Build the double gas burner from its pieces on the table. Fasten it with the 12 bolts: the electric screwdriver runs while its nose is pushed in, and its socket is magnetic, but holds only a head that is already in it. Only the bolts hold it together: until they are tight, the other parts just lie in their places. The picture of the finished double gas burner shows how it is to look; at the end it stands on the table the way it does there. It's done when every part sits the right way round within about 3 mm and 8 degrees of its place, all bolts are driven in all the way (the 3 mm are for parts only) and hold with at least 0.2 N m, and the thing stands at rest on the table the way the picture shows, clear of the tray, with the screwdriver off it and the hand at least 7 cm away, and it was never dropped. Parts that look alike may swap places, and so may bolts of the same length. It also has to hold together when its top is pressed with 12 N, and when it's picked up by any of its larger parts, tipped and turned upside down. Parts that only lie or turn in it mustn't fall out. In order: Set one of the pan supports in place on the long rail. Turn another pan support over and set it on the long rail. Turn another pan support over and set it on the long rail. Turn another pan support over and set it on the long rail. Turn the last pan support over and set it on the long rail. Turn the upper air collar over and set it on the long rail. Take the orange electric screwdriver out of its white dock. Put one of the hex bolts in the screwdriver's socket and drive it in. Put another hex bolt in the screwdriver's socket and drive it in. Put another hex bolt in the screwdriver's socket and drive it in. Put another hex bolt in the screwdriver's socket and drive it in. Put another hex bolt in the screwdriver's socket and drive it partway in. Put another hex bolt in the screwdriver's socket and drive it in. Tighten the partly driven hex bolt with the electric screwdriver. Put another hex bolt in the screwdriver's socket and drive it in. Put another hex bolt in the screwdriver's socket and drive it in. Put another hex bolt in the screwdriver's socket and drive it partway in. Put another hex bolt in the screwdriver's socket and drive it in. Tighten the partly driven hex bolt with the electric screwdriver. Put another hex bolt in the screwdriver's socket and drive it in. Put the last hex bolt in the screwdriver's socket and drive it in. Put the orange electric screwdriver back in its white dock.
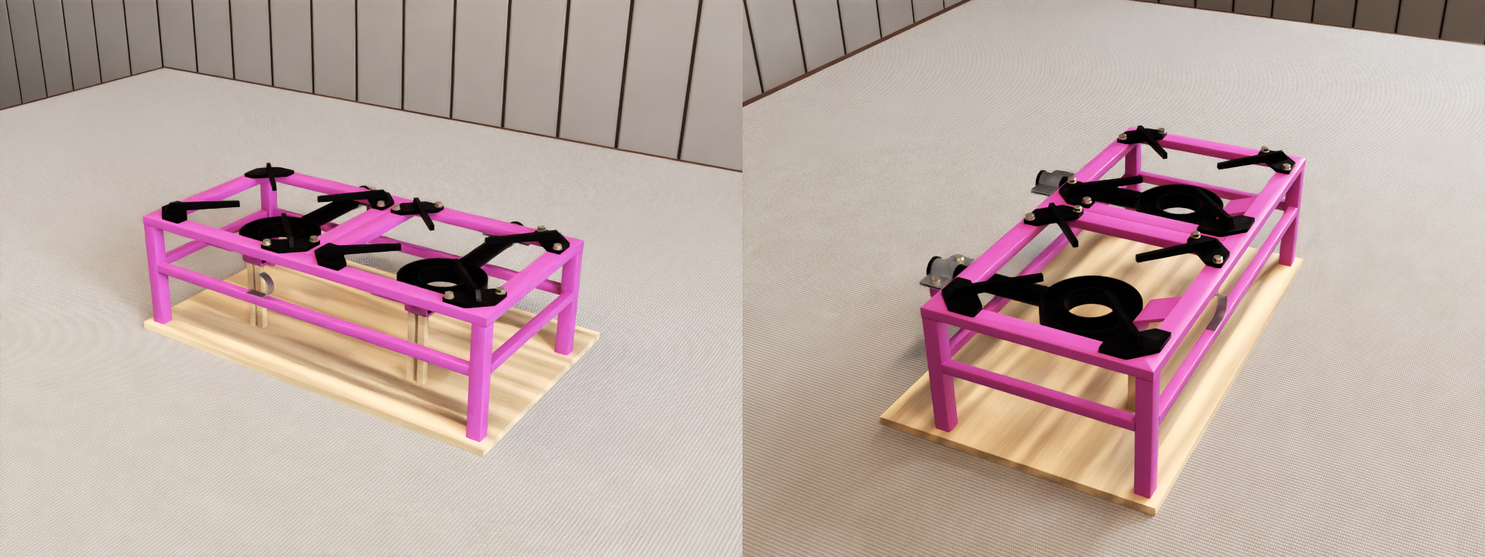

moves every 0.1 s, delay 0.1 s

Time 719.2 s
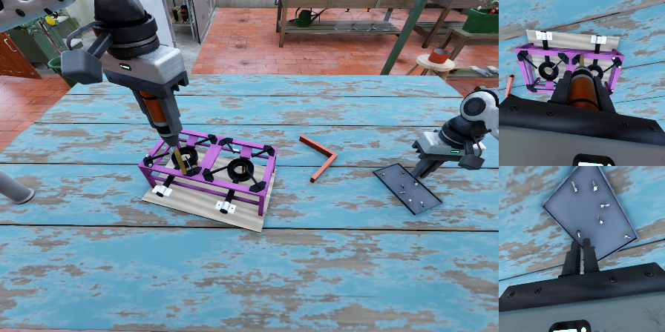C550 R616609334501600500401501510007e621552262 L464557321501600500409500542034e400519292 E500550

hold
hold
hold
hold
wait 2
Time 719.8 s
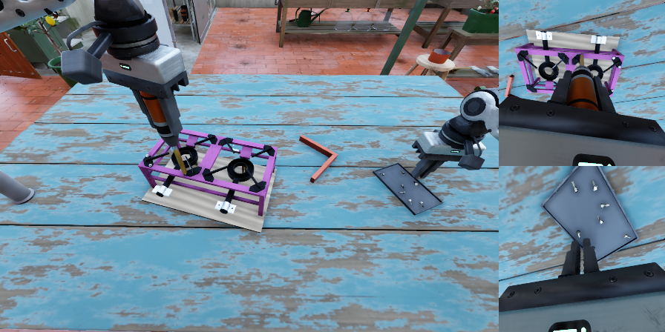C550 R616609334501600500401501510007e621552262 L464557321501600500409500542034e400519292 E500550

hold
hold
hold
hold
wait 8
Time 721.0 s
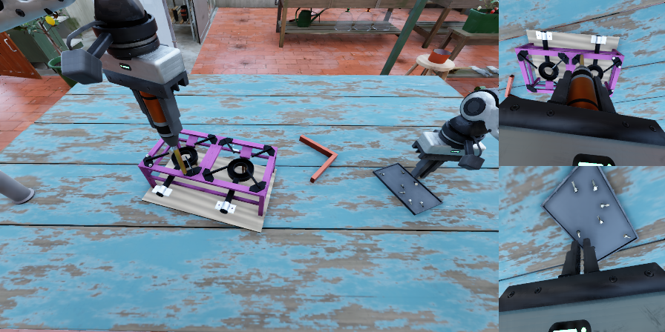C550 R616609334501600500401501510007e621552262 L464557321501600500409500542034e400519292 E500550

hold
hold
hold
hold
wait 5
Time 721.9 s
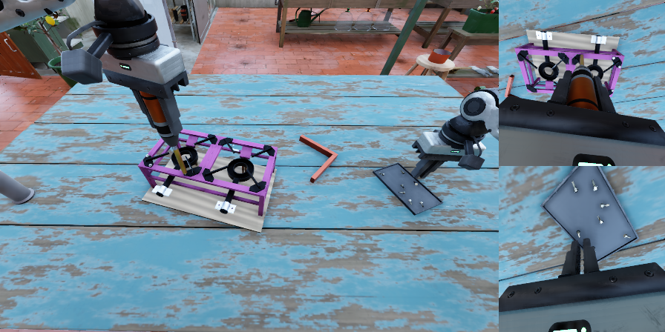C550 R616609334501600500401501510007e621552262 L464557321501600500409500542034e400519292 E500550

L500502500
L500504500
L499505500
hold
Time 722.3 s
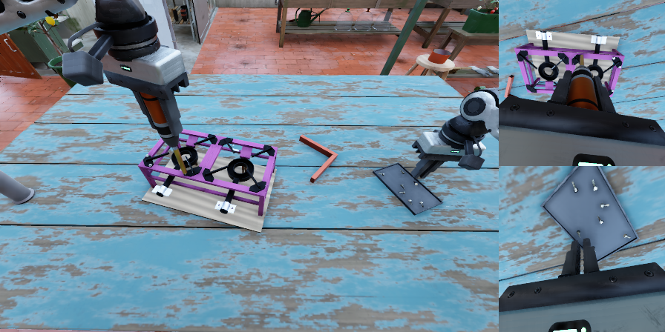C550 R616609334501600500401501510007e621552262 L464558321501600500409500542034e400520292 E500550

hold
L500503500
hold
hold
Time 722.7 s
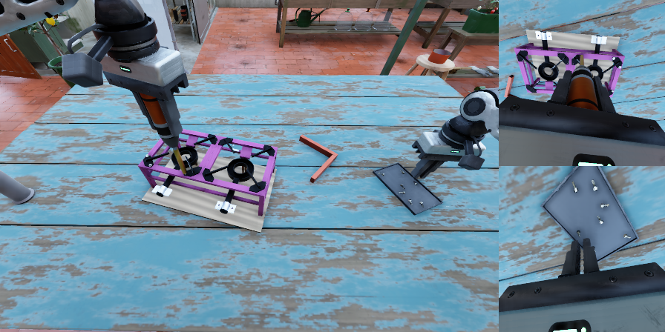C550 R616609334501600500401501510007e620552262 L464558321501600500409501542034e399520291 E500550

hold
hold
hold
hold
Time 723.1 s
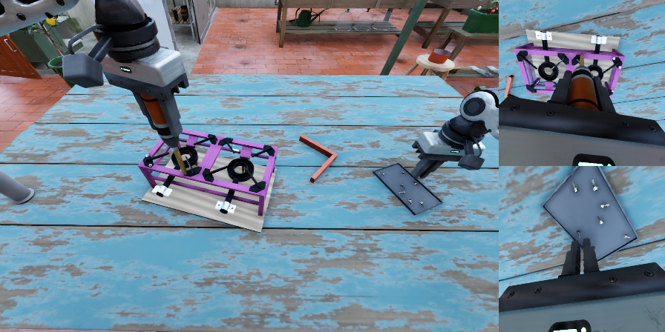C550 R616609334501600500401501510007e620552262 L464558321501600500409501542034e399520291 E500550

hold
hold
hold
hold
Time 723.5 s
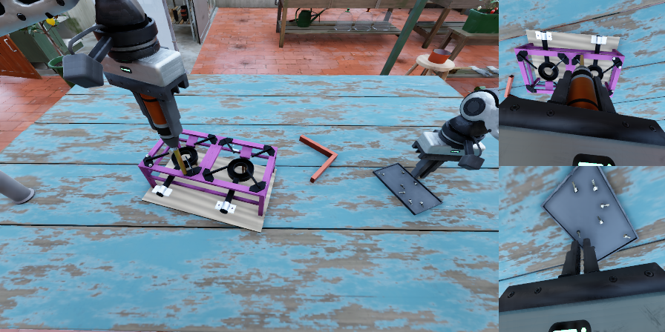C550 R616609334501600500401501510007e620552262 L464558321501600500409501542034e399520291 E500550

hold
hold
hold
hold
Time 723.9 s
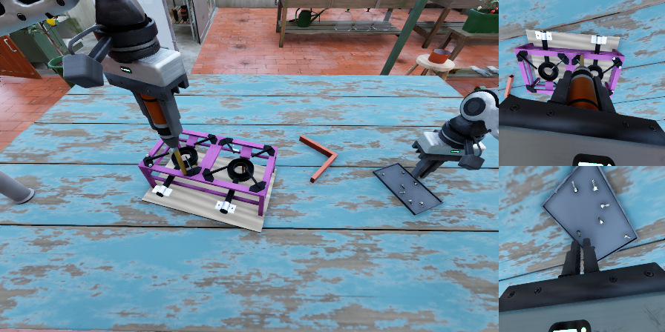C550 R616609334501600500401501510007e620552262 L464558321501600500409501542034e399520291 E500550

hold
hold
hold
hold
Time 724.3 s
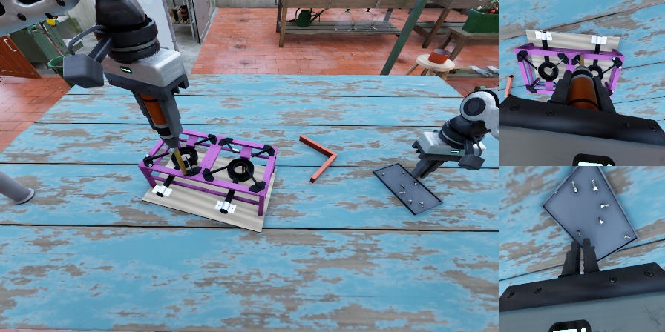C550 R616609334501600500401501510007e620552262 L464558321501600500409501542034e399520291 E500550

hold
hold
hold
hold
hold
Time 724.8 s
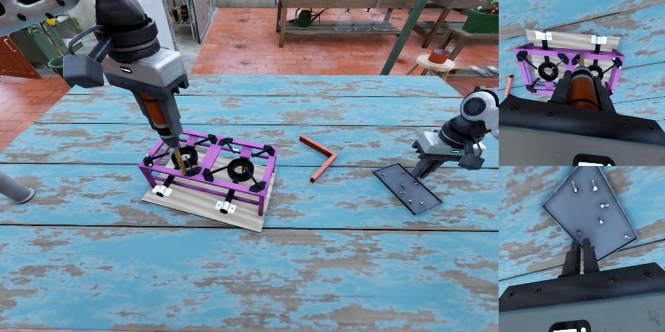C550 R616609334501600500401501510007e620552262 L464558321501600500409501542034e399520291 E500550

hold
hold
hold
hold
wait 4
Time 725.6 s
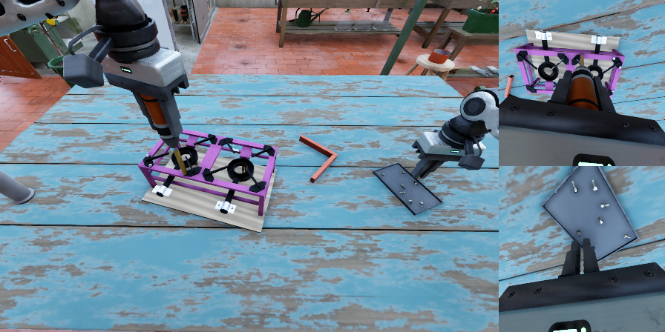C550 R616609334501600500401501510007e620552262 L464558321501600500409501542034e399520291 E500550

hold
hold
hold
hold
hold
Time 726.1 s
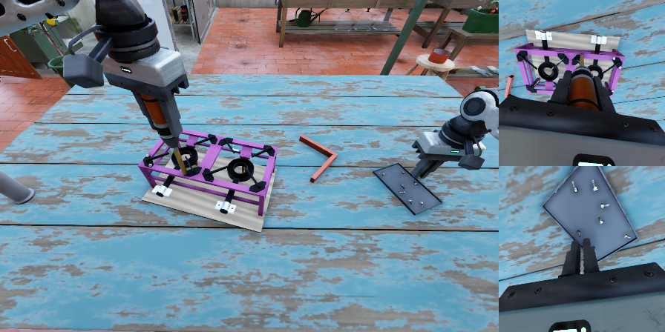C550 R616609334501600500401501510007e620552262 L464558321501600500409501542034e399520291 E500550

hold
hold
hold
hold
hold
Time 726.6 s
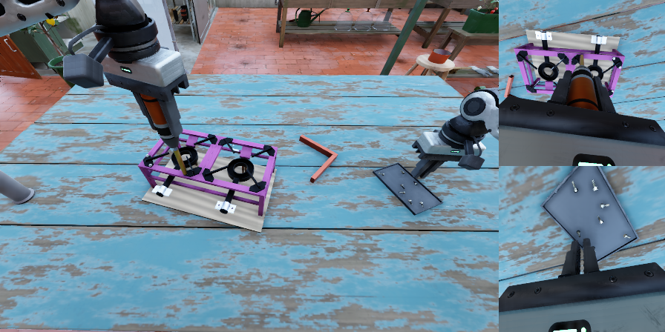C550 R616609334501600500401501510007e620552262 L464558321501600500409501542034e399520291 E500550

hold
hold
hold
hold
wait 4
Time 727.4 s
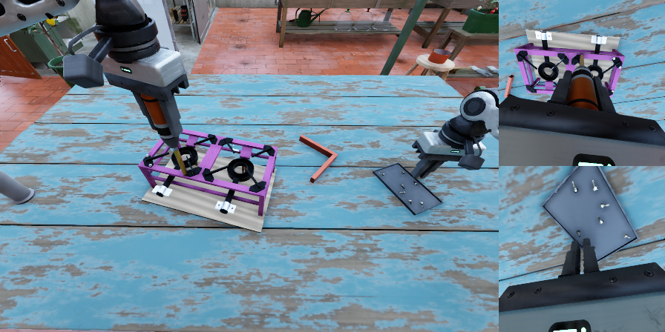C550 R616609334501600500401501510007e620552262 L464558321501600500409501542034e399520291 E500550

hold
hold
hold
hold
hold
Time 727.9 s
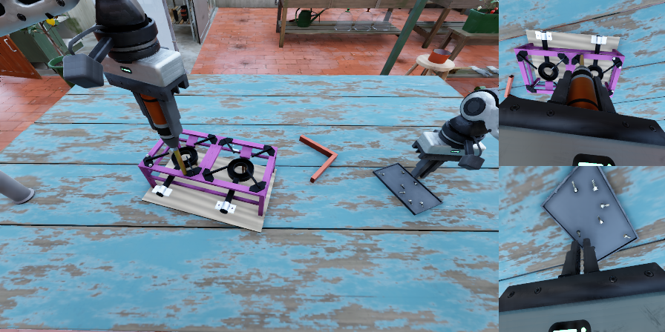C550 R616609334501600500401501510007e620552262 L464558321501600500409501542034e399520291 E500550

hold
hold
hold
hold
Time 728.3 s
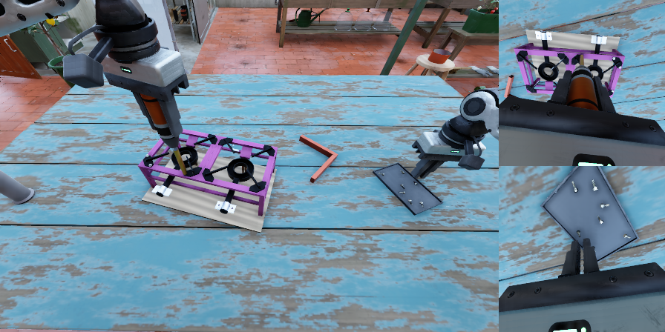C550 R616609334501600500401501510007e620552262 L464558321501600500409501542034e399520291 E500550

hold
hold
hold
hold
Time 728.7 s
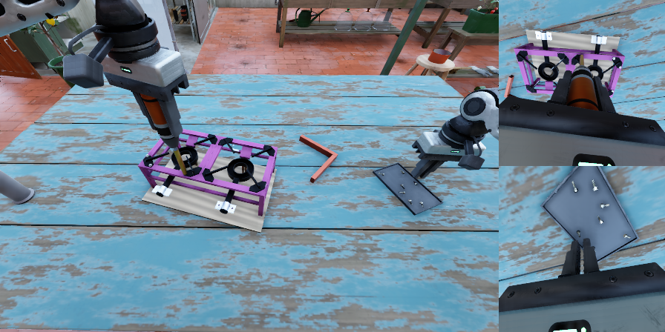C550 R616609334501600500401501510007e620552262 L464558321501600500409501542034e399520291 E500550

hold
hold
hold
hold
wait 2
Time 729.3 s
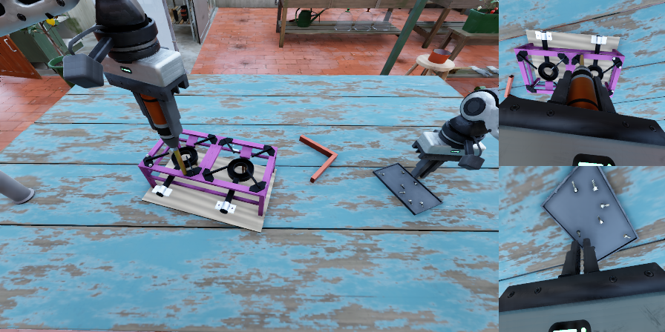C550 R616609334501600500401501510007e620552262 L464558321501600500409501542034e399520291 E500550

hold
hold
hold
hold
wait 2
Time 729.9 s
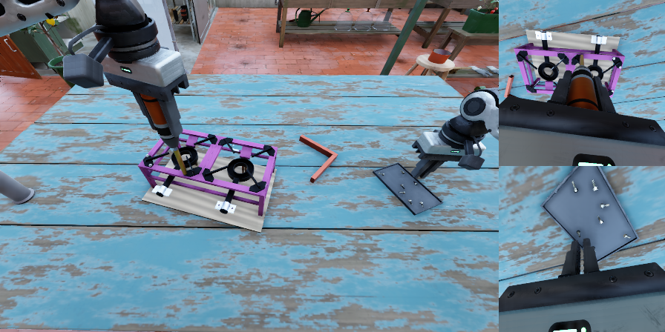C550 R616609334501600500401501510007e620552262 L464558321501600500409501542034e399520291 E500550

hold
hold
hold
hold
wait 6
